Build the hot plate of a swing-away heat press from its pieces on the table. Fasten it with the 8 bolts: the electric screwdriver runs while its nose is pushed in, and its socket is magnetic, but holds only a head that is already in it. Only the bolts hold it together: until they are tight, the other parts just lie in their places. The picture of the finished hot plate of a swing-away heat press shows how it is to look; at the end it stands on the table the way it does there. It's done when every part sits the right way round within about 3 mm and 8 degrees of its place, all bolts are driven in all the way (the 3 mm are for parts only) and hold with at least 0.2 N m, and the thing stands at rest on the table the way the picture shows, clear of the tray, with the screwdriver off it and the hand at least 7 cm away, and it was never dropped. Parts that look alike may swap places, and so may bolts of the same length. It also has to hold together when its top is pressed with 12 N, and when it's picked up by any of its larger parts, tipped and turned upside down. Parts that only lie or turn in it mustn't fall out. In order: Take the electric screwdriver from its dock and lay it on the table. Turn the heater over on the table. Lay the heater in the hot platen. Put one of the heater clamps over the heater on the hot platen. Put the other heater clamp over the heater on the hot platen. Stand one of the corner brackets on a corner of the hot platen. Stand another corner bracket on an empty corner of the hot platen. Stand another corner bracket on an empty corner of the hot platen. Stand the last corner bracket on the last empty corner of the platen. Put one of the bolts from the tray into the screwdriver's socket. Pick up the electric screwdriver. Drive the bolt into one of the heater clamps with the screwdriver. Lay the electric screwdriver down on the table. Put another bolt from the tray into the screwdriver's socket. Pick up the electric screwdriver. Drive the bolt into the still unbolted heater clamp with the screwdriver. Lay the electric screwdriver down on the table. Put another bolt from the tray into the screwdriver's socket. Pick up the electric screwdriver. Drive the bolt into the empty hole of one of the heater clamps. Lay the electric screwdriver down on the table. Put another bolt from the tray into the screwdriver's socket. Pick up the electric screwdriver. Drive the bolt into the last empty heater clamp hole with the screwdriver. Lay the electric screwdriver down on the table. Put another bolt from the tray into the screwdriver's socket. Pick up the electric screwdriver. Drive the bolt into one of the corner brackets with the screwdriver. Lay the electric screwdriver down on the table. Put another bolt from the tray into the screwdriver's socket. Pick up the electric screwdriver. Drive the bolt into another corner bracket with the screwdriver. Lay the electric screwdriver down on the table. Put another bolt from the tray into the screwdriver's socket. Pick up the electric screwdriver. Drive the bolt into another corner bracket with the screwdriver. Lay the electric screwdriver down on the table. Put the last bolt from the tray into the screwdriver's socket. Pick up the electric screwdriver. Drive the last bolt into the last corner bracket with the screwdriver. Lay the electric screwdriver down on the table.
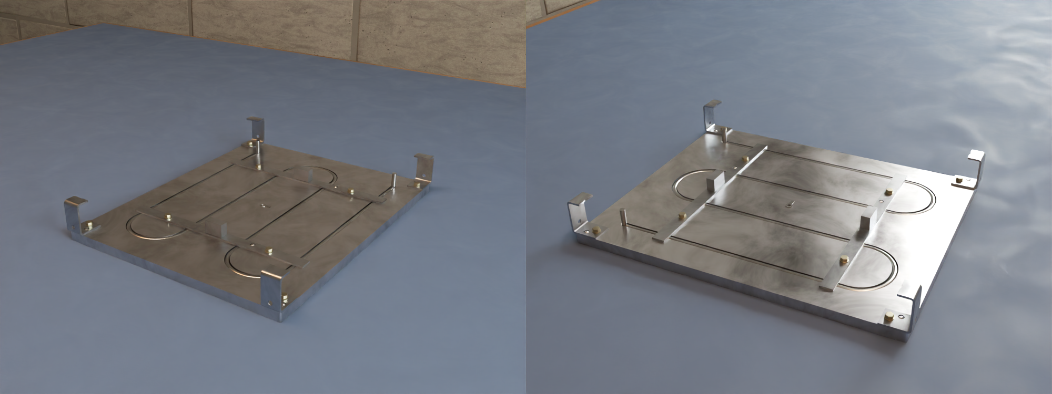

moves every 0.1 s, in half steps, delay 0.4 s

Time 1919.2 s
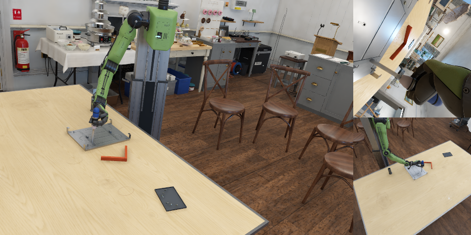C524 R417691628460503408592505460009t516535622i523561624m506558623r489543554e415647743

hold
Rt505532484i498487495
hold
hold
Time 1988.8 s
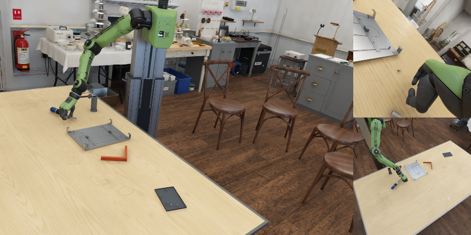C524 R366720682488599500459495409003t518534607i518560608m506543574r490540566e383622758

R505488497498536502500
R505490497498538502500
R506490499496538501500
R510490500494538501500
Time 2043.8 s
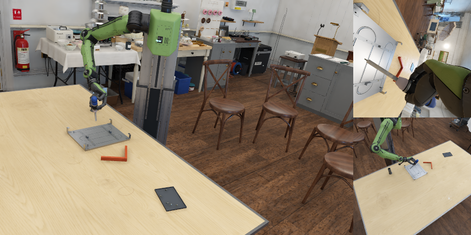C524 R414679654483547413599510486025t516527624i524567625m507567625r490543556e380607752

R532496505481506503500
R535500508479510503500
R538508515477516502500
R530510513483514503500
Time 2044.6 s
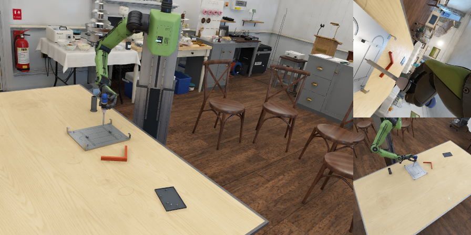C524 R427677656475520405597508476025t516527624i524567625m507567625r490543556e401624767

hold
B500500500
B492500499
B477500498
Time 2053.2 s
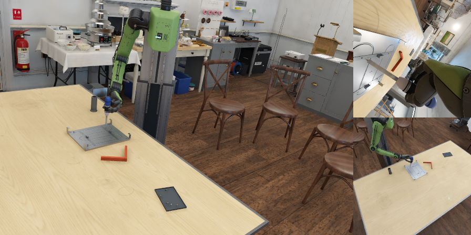C524 R428686669451515414587512452025t515527624i524567625m506567625r490543556e426642787

hold
Rm500486495
hold
hold
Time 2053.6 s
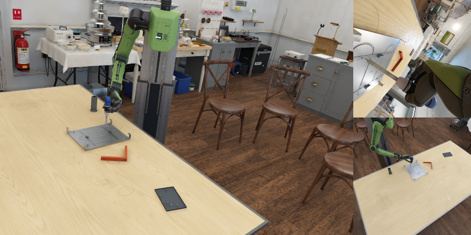C524 R428686669451515414587512452025t515527624i524567625m506567625r490543556e426642787

hold
Rt502527490
hold
hold
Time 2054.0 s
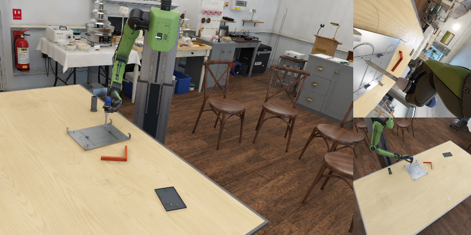C524 R428686669451515414587512452025t515527624i524567625m506567625r490543556e426642787

hold
hold
hold
hold
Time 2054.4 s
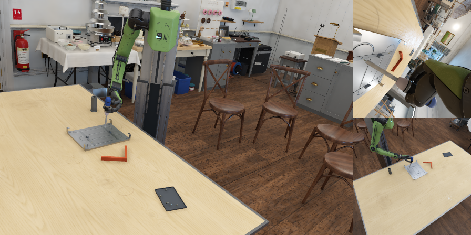C524 R428686669451515414587512452025t515527624i524567625m506567625r490543556e426642787

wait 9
Rt503528490
hold
hold
hold
hold
hold
hold
hold
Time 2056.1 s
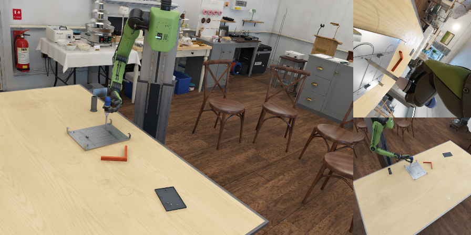C524 R428686669451515414587512452025t516527624i524567625m506567625r490543556e426642787

hold
hold
hold
Rt501528489
hold
hold
Rt501527490
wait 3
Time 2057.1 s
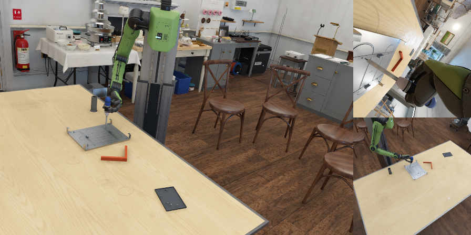C524 R428686669451515414587512452025t516527624i524567625m506567625r490543556e426642787

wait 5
R498500498502500498500
R493502495507502497500
R489504492507502495500
R493504495t500527490
R498504498
R502504500
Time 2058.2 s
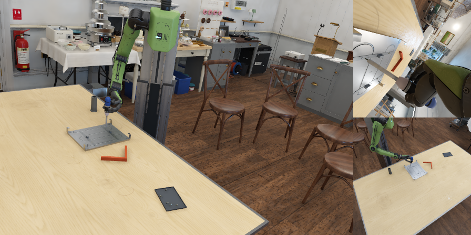C524 R428686669451515414587512452025t516527624i524567625m506567625r490543556e426642787

R502504500
Rt501527490
Rm499485494
hold
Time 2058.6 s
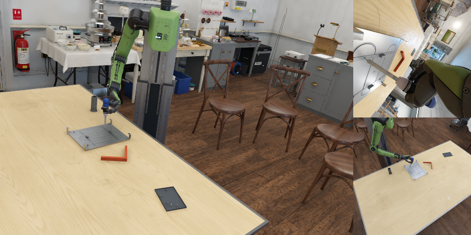C524 R426687668450519415587512452025t515527624i524567625m506567625r490543556e424642785

hold
Rt502527490
hold
hold
hold
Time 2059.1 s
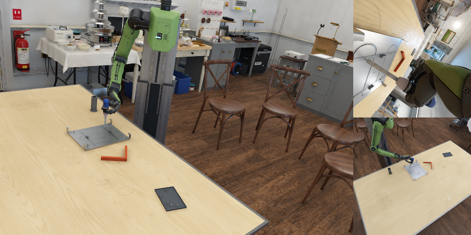C524 R426688668450519416587512451025t515527624i524567625m506567625r490543556e425643785

R500498500
R500494500
R502492500
R502492500
R502494500
R500494500498500498500
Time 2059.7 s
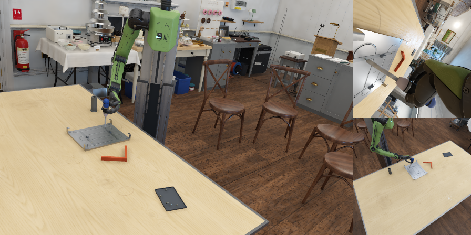C524 R426688668450519416587512451025t515527624i524567625m506567625r490543556e424643785

R500494500497500495500
hold
R500498500
hold
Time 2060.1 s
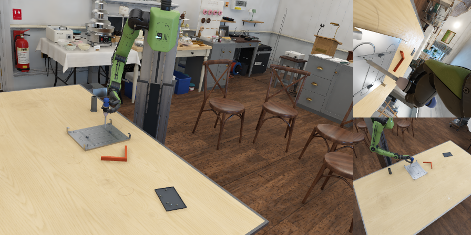C524 R426687668450519415587512452025t515527624i524567625m506567625r490543556e424642786

hold
hold
hold
hold
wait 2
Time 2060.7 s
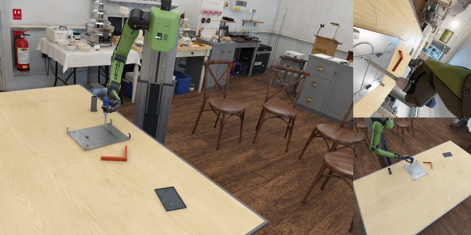C524 R426686668451519415587509452025t515527624i524567625m506567625r490543556e423642786

hold
hold
hold
hold
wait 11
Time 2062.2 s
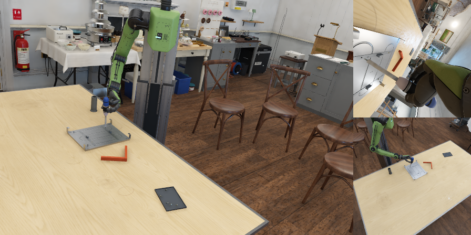C524 R426686668451519415587509452025t515527624i524567625m506567625r490543556e423642786

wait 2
R500500500
R502504500502500502500
R502506502
R502506500
R502504500500500500500
hold
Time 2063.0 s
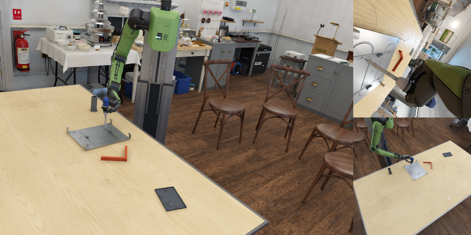C524 R426686668451519415587509452025t515527624i524567625m506567625r490543556e423642786

R500500500500500500500
hold
hold
hold
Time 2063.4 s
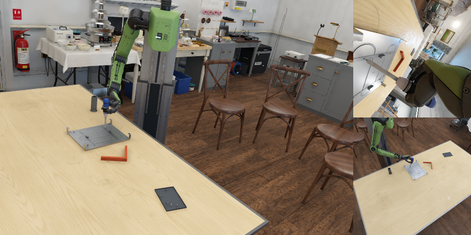C524 R426688668450519415587511451025t515527624i524567625m506567625r490543556e424642785

hold
hold
hold
R502500500
R502502500
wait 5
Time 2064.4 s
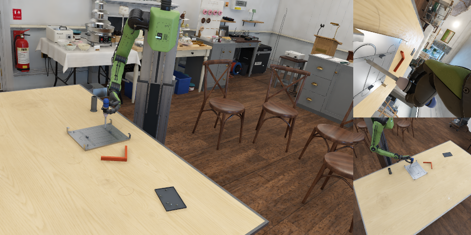C524 R426688668450519415587511451025t515527624i524567625m506567625r490543556e425643785

hold
Rm500485493
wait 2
Rm499485494
hold
R500500502
R499500504
R499500506498498500500
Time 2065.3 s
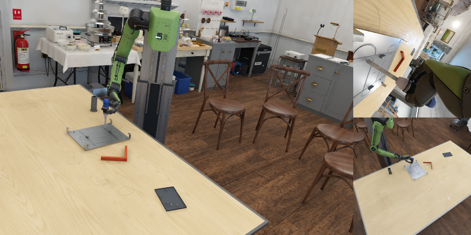C524 R426688668450519415587511451025t515527624i524567625m507567625r490543556e425643785

R501498506496498499500
R501500506496498499500
R501500506494498499500
R499500508494498499500
R499498508494498499500
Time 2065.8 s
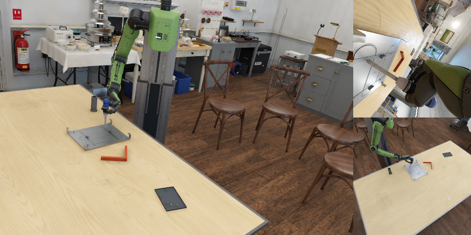C524 R426688669451518415587510452025t515527624i524567625m507567625r490543556e424642786

R499498506496498501500
R499500506496498501500
R501498506494498499500m499486494
R501498506494498499500
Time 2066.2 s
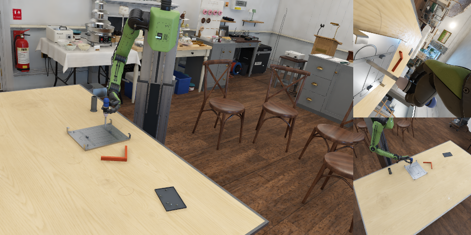C524 R426688670452515414588507453025t515527624i524567625m507567625r490543556e424642786

R501498506494498499500
R501500508494498499500
R501500508
R501500506494498501500
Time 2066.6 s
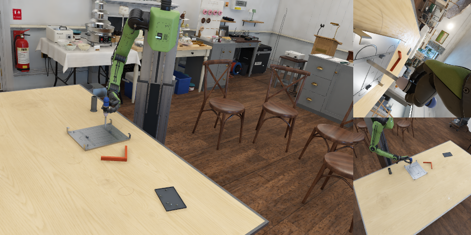C524 R426688671453512412588505453025t516527624i524567625m507567625r490543556e424642787

R501498506494498501500
R501500506494498499500
R501500506494498499500
R499500506
